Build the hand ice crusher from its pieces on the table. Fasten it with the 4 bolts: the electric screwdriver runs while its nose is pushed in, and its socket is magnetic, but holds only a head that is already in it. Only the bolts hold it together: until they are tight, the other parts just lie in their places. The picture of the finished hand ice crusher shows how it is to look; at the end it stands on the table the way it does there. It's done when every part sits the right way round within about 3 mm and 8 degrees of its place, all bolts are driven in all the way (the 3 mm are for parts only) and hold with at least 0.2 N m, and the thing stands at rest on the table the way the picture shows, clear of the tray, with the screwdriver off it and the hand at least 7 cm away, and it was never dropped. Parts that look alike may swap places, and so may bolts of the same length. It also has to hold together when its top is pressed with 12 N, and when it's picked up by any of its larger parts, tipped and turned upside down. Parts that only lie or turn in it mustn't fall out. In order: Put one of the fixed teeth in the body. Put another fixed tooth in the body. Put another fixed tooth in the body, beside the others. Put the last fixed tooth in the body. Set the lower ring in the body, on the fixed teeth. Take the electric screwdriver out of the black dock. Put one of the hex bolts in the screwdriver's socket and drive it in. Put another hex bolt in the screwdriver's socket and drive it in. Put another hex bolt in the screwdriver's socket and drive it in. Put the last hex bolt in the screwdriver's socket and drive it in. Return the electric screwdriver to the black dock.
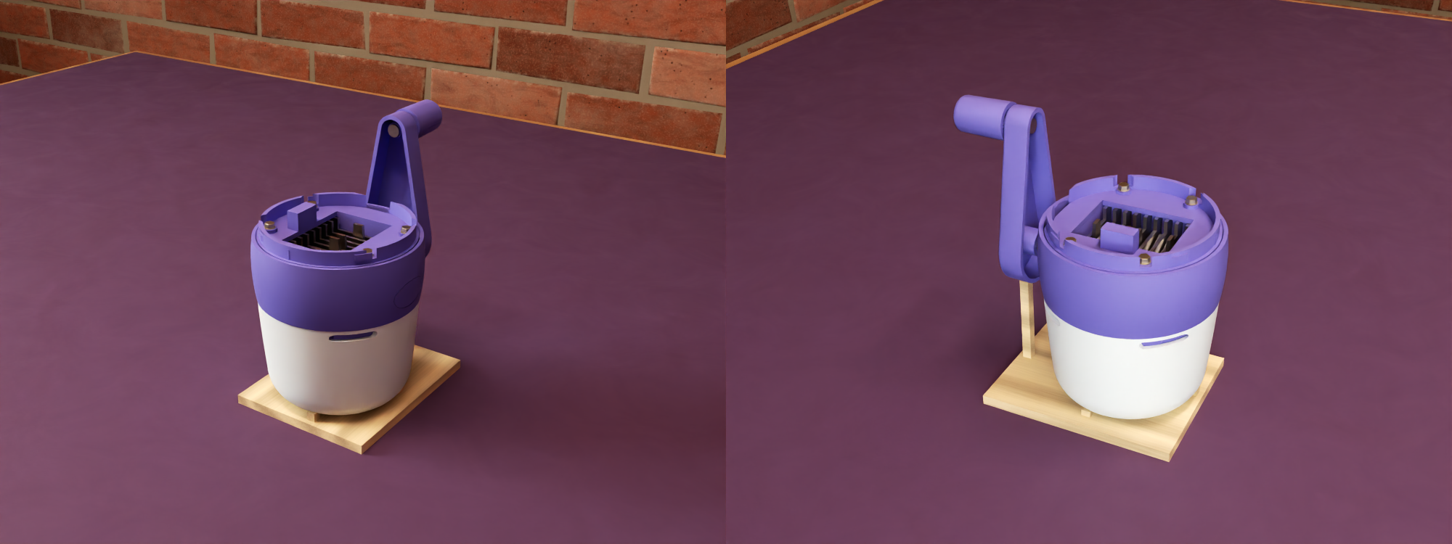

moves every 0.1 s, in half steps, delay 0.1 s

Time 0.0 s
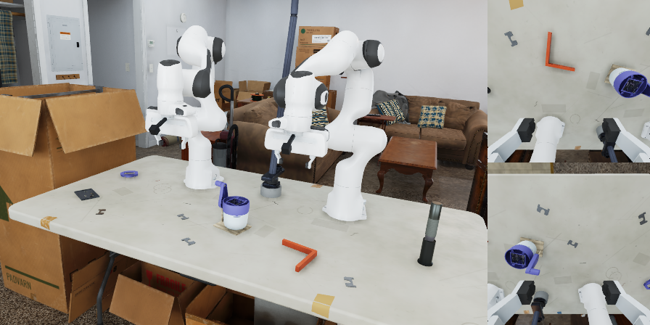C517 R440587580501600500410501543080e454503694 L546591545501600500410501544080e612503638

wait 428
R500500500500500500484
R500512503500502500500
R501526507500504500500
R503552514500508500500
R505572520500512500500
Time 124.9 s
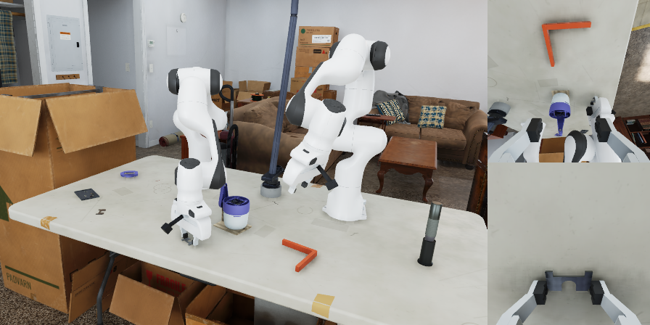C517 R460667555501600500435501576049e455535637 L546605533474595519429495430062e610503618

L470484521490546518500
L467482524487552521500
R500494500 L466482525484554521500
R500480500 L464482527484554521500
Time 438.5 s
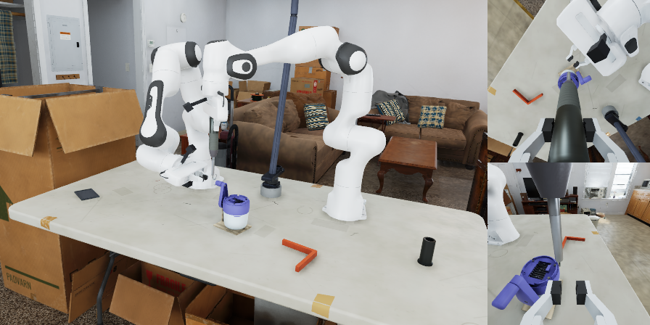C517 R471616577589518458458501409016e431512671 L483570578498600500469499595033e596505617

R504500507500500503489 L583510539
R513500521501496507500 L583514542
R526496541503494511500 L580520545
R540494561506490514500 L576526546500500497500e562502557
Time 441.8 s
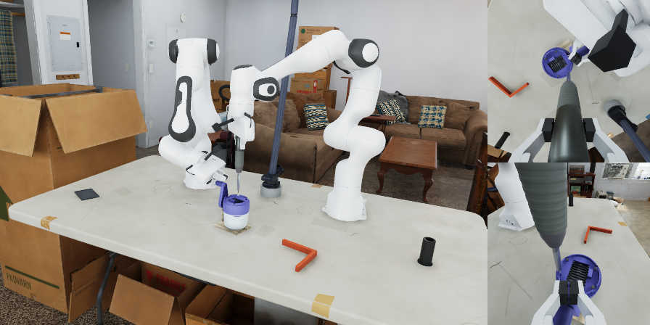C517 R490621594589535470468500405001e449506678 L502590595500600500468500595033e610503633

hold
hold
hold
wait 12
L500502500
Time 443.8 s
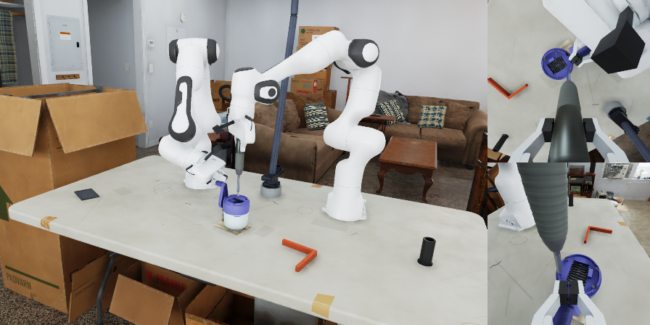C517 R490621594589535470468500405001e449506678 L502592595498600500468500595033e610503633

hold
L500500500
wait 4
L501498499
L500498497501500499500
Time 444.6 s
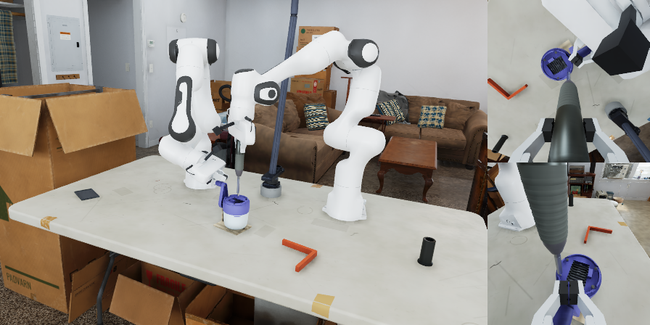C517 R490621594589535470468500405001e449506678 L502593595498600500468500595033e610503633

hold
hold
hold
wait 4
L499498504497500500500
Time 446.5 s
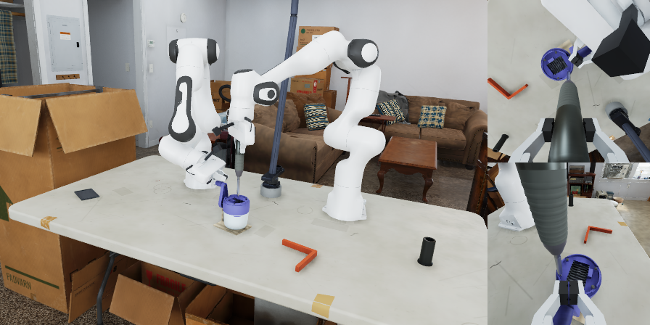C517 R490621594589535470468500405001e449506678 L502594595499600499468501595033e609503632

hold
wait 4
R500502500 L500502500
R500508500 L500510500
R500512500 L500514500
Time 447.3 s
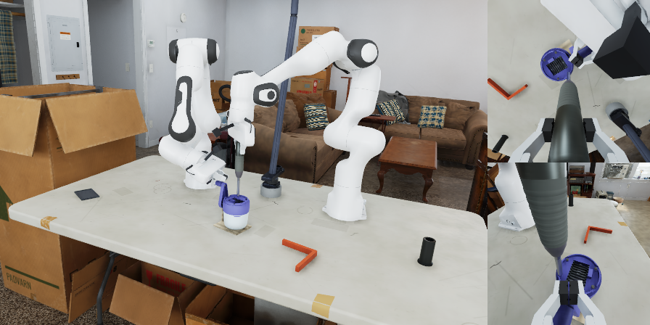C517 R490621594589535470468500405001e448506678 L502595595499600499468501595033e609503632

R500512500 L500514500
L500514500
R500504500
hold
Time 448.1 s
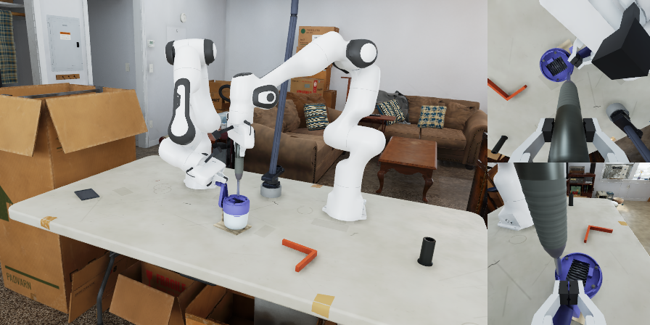C517 R490623594589534470468500405001e446507676 L502597595500600499468501595033e608503631

R497508503
R497508503501502501500
hold
hold
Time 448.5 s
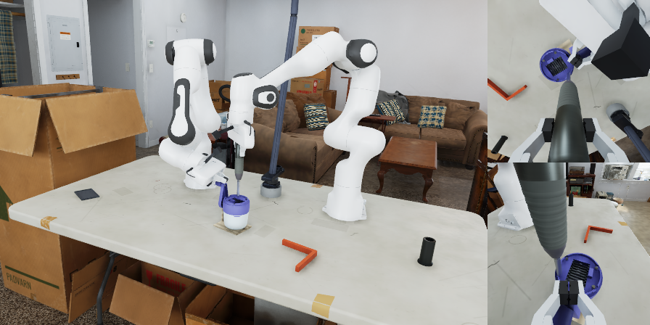C517 R490623594589534470468500405001e446507676 L502597595500600499468501595033e608503631

L500512500
hold
hold
hold
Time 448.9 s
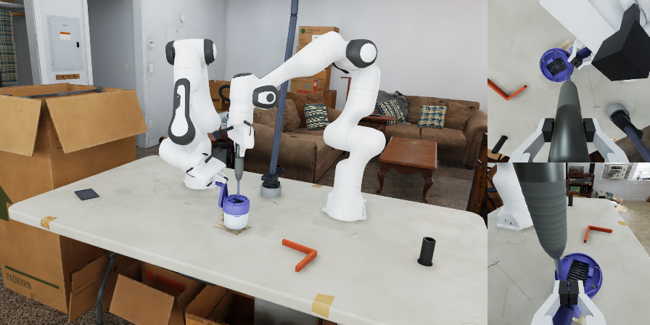C517 R490623594589534470468500405001e446507676 L502597595500600499468501595033e608503631

hold
hold
L503512500
hold
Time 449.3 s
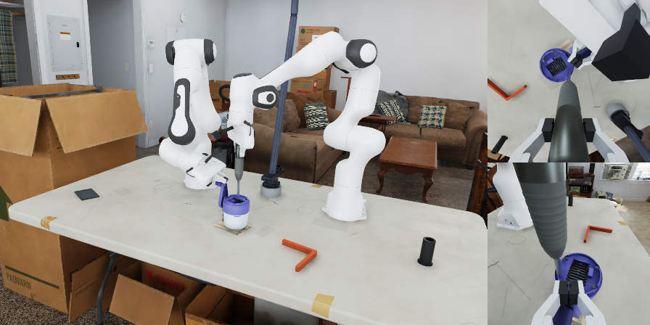C517 R490623594589534470468500405001e446507676 L502597595500600499468501595033e608503631

hold
hold
L500512500
hold
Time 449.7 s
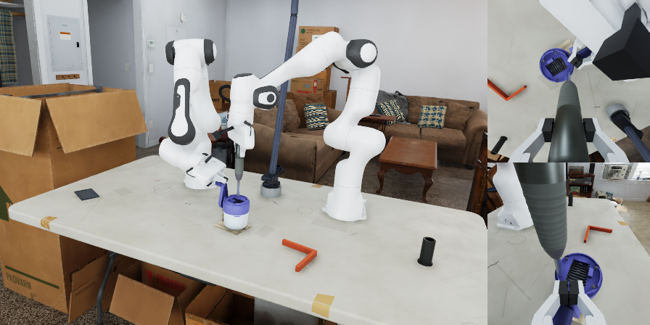C517 R490623594589534470468500405001e446507676 L502597595499600499468501595033e608503631

hold
hold
hold
hold
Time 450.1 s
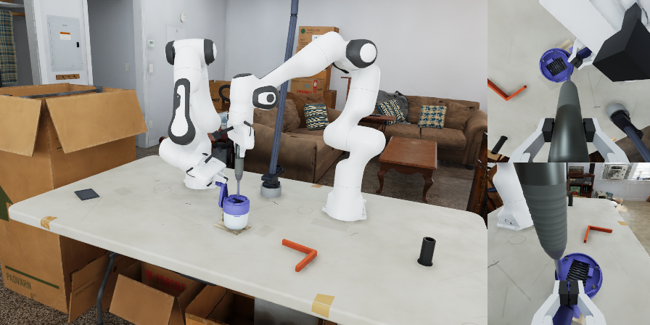C517 R490623594589534470468500405001e446507676 L502597595500600499468501595033e608503631

hold
L501512501
hold
hold
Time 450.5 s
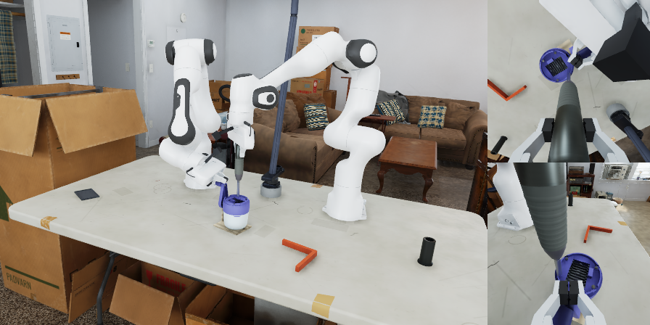C517 R490623594589534470468500405001e446507676 L502597595500600499468501595033e608503631

hold
hold
hold
hold
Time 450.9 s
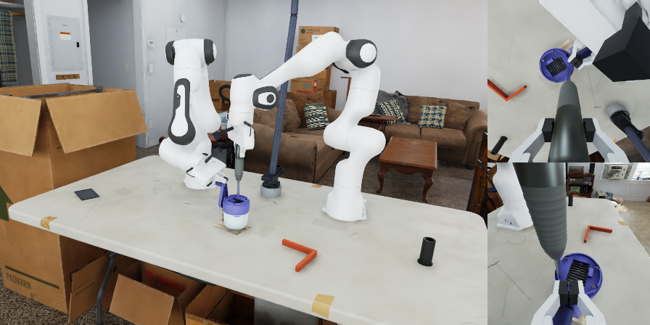C517 R490623594589534470468500405001e446507676 L502597595500600499468501595033e608503631

hold
hold
L500512500
hold
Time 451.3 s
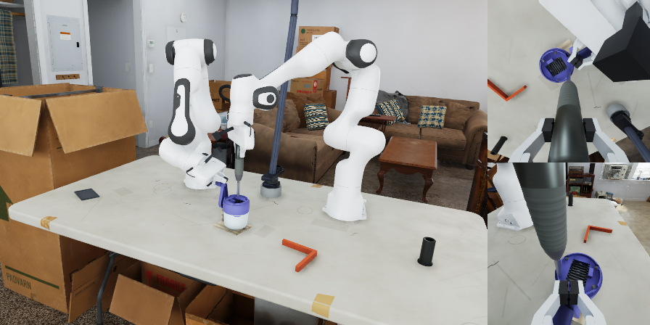C517 R490623594589534470468500405001e446507676 L502598595499600499468501595033e608503631

hold
hold
hold
hold
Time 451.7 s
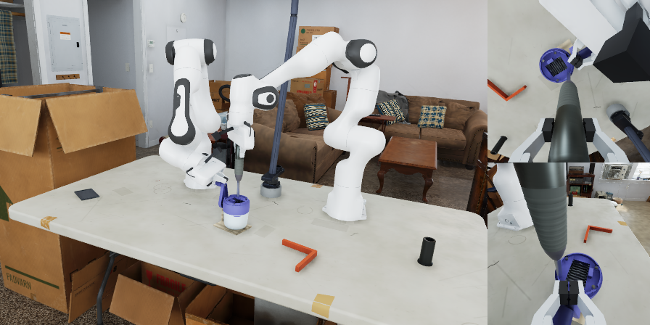C517 R490623594589534470468500405001e446507676 L502598595500600499468501595033e608503631

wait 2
Re527500493 Le502498487
Re527500493
Re527500493
Re527500493
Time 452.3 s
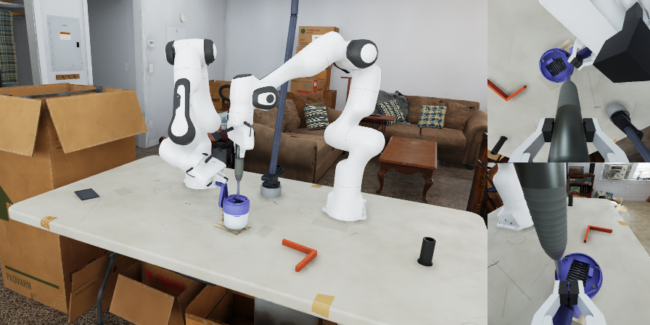C517 R490623594589534470468500405001e446507676 L502598595500600499468501595033e608503630

Re527500493
Re527500493
Re527500493
Re527500493
Re527500493
Re527500493
Re527500493
Re527500493
Re527500493
Re527500493
Re527500493
Re527500493
Re527500493
Re527500493
Re527500493
Re527500493
Re527500493
Re527500493
Re527500493
Re527500493
Re527500493
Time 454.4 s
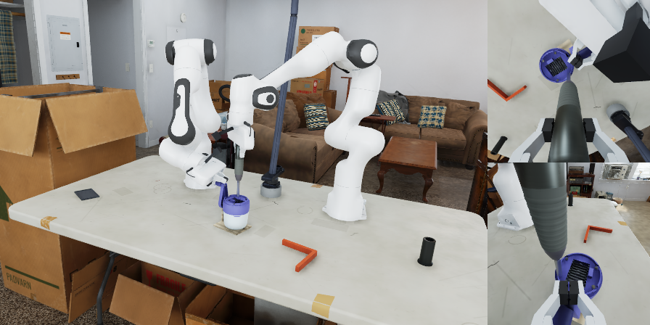C517 R490623594589534470468500405001e446507676 L502598595500600499468501595033e608503630

Re527500493
Re527500493
Re527500493
Re527500493
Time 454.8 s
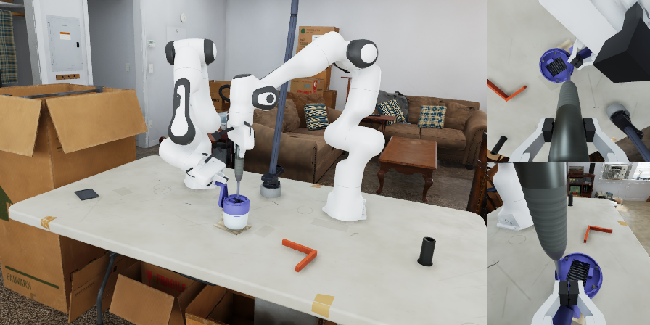C517 R490623594589534470468500405001e446507676 L502598595500600499468501595033e608503630

hold
L501506501
L501496501
L501484501
L500476500
L501460499500498500500
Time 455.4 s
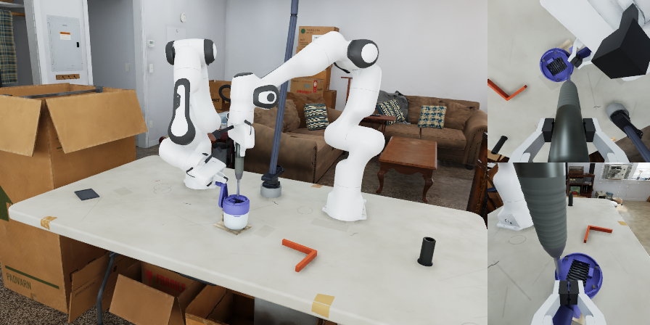C517 R490623594589534470468500405001e446507676 L502595595499600499468501595033e610503631

L503446497500496500500
R496504501 L517444492500492500500
R496492501 L545460481500490500500
R490478504 L572478471500488500500
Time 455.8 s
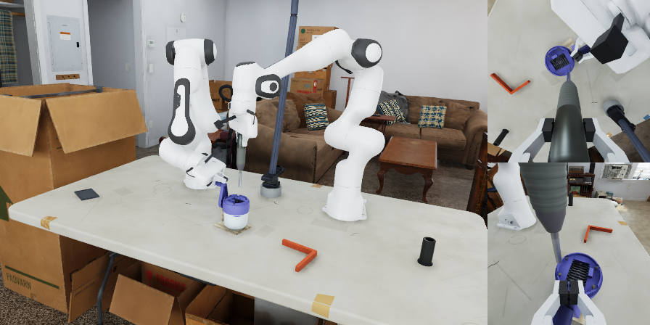C517 R490622594589534470468501405001e447507677 L507585593499600499464501593033e616503635

R477468508 L587492465500488500500
R457466511500500503540 L592498463500490497500
R436466512501500507540 L595502463500488497500
R421470508506500514540 L595500463500488500500
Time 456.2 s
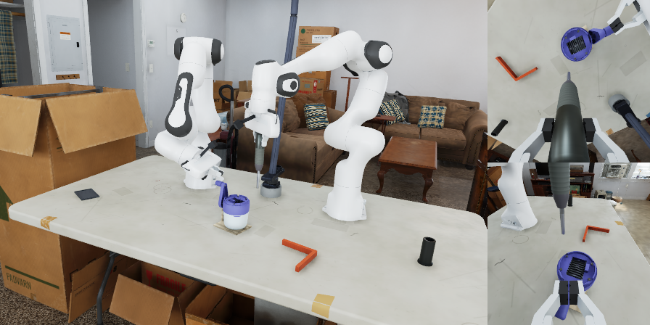C517 R482616596588537470467500405008e456504685 L525585585499600499456500590033e627505644

R415476496510498524540 L595500463500488500500
R411482486511498531540 L595502463500488497500
R408486484512500535533 L592502463500488497500
R404488482512500538500 L592500463499488499500
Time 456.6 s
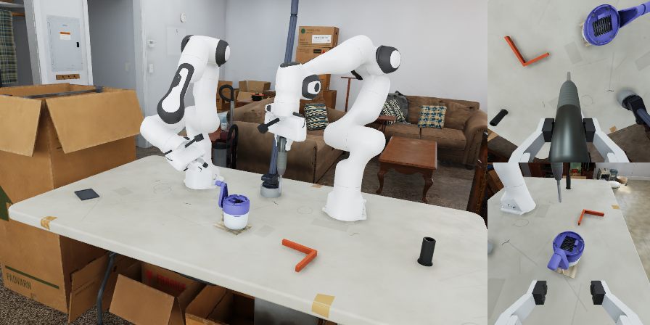C517 R463611595579556474468501405066e461503690 L545585578499600499448500586033e637510652

R405488481512500538500 L594500461499490499500
R405486481511500537500 L595500463499490499500
R408484481511500537500 L595502463501488499500
R414486481510500535500 L595502463501488499500
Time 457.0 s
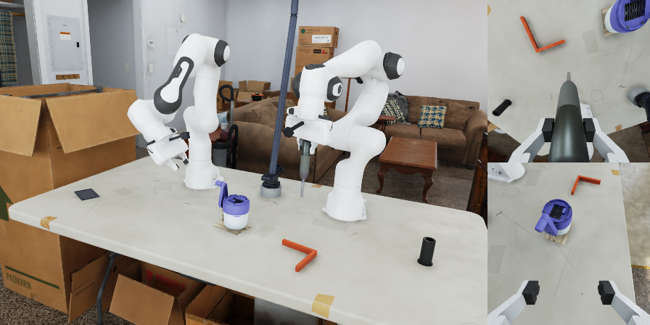C517 R443608591561576480468501405070e460503690 L565586570499600499442500581033e643515660

R427488482510500530500e493502490 L595502460499488499500
R439492487508500526500 L595500460499488499500
R456494490505500520500 L595500460500488497500
R475496494503500511500 L594500461500488497500
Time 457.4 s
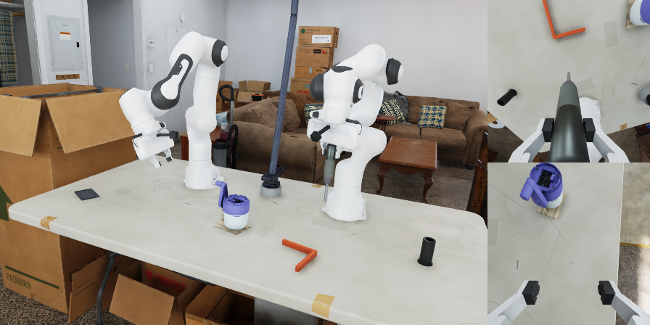C517 R430606589546587485468501405070e458504688 L585587562499600500435499576033e643518666

R487498496 L595500460499488499500
L595500460499488499500
L595502460500488497500
L595502460500488497500
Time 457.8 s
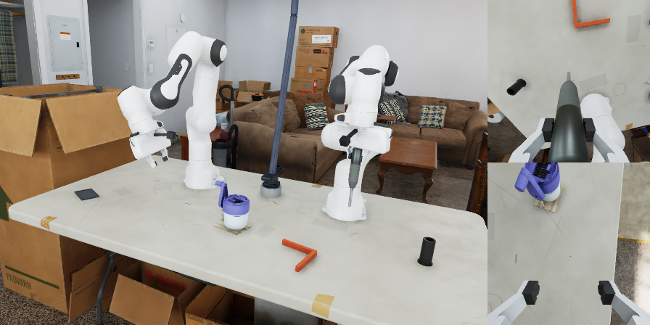C517 R429606588545588485467501405070e458504688 L604587554499600500429499571033e639518667

L597502461499488499500
L597500461499488499500
L597500461500488497500
L595500460500488497500
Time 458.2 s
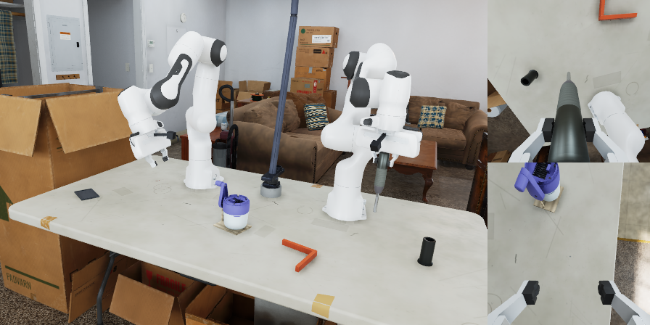C517 R429606588545588485467501405070e458504688 L624588546499600500423499564033e636514663

L595500460499488499500
L597500461499488499500
L597500461500488497500
L595502460499488496500
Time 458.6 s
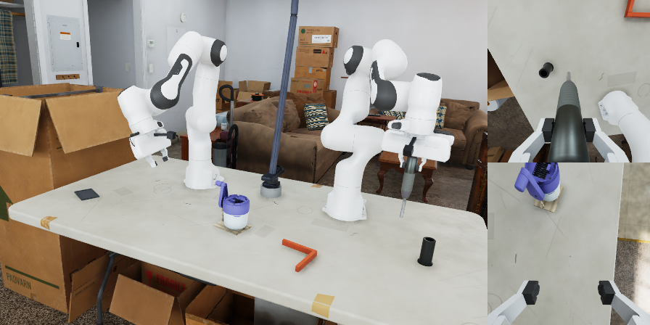C517 R429606588545588485467501405070e458504688 L644589538499600500418499558033e634510654

L592508460499488496500
L580522467499490499500
L550546479
L526566489499498499500
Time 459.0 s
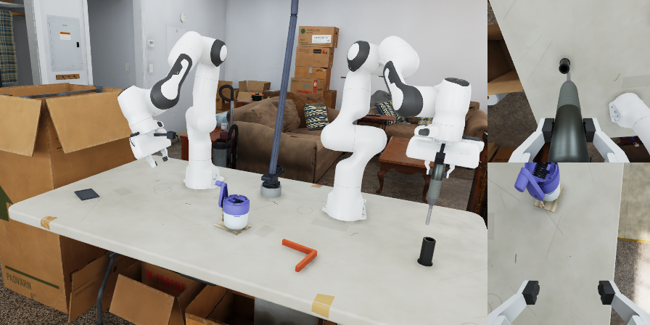C517 R429606588545588485467501405070e458504688 L660594532499600500415499552033e633506643

L507576496500498497500
L501574499
L499570499
L500562497
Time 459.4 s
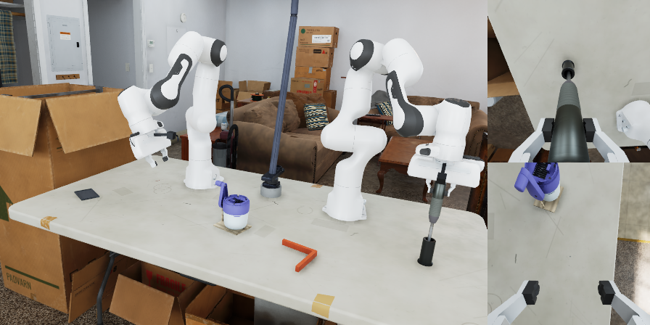C517 R429606588545588485468501405070e458504688 L660610531500600500414500551033e632504633

L500548497
L500530500
L500512500
hold
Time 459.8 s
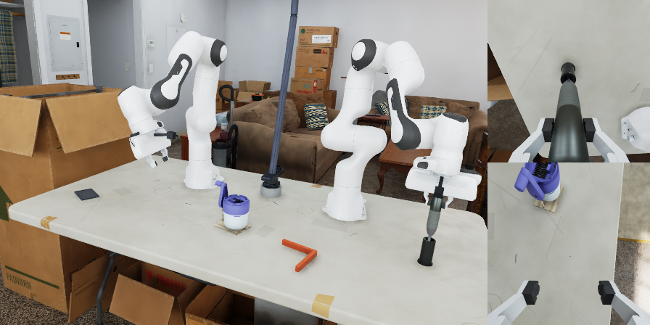C517 R429606588545588485467501405070e458504688 L660617531500600499414500551033e631504627

hold
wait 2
L500506500
L500514500
L500520500
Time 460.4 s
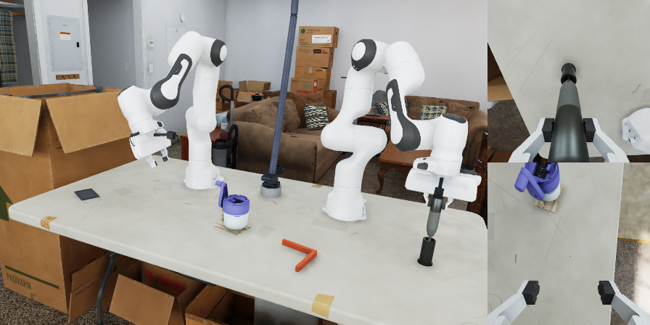C517 R429606588545588485467501405070e458504688 L660619531500600500414500552033e631504626

L501520499
L500520500
L500518500
L500510500
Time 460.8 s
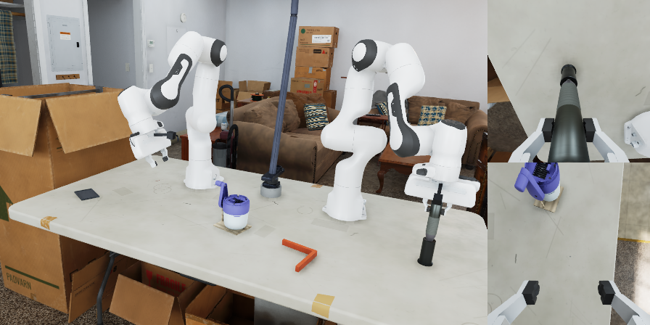C517 R429606588545588485468501405070e458504688 L661623531500600500414500551033e630503622

L500504500
hold
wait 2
L500500500500500500523
hold
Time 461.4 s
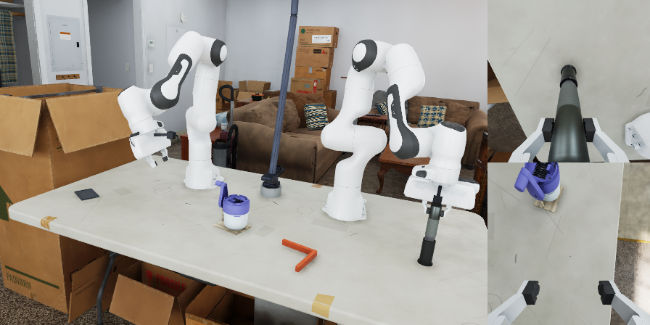C517 R429606588545588485468501405070e458504688 L661624531500600500414500551033e630503621

hold
hold
hold
hold
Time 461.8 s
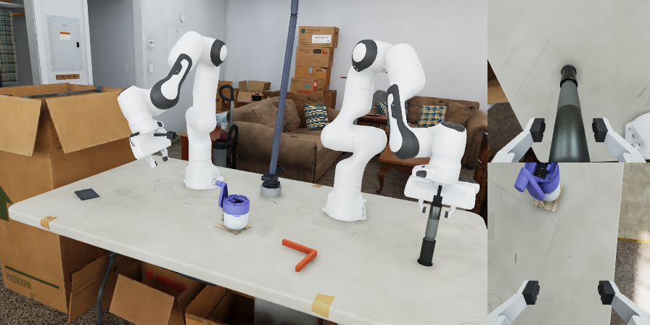C517 R429606588545588485468501405070e458504688 L661624531500600500414500551056e630503621

L500496500
L500482500
L500464500
L500448500
L501438501
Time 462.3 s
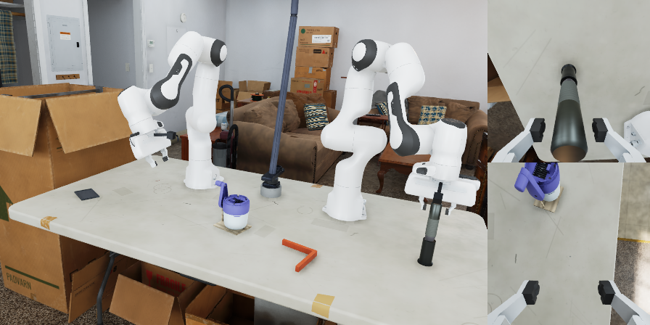C517 R429606588545588485468501405070e458504688 L660619531500600499414500552056e631504627

L500438500
L500446500
L500462500
L500474500
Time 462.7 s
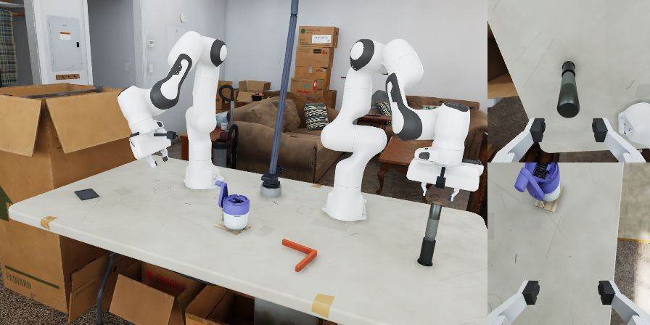C517 R429606588545588485467501405070e458504688 L661606531500600499414500551056e632504636

hold
hold
hold
hold
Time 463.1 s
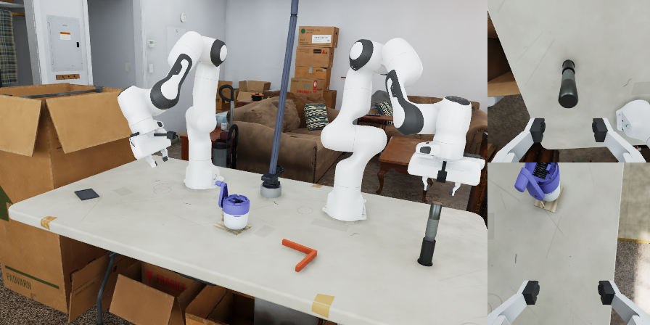C517 R429606588545588485468501405070e458504688 L660604531500600500414500551056e632505636

hold
hold
hold
hold
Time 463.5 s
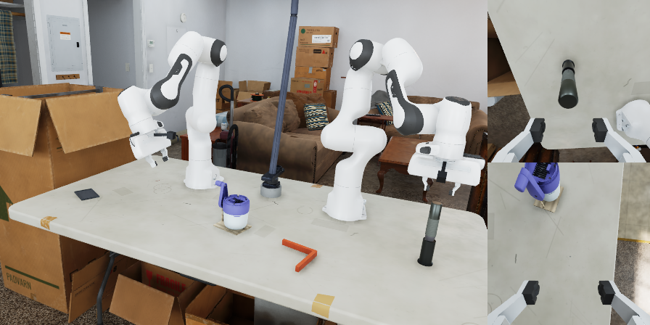C517 R429606588545588485468501405070e458504688 L660605531500600500414500551056e632505636

hold
hold
hold
hold
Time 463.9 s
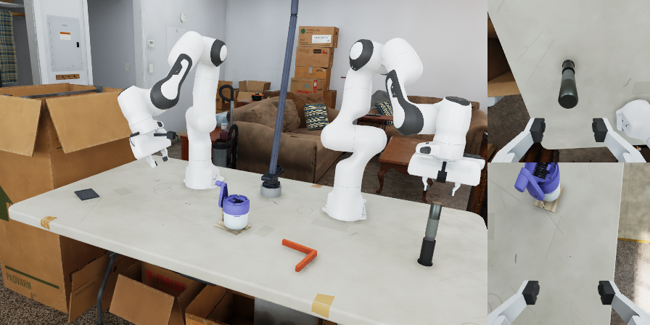C517 R429606588545588485468501405070e458504688 L660605531500600500414500551056e632505636

done
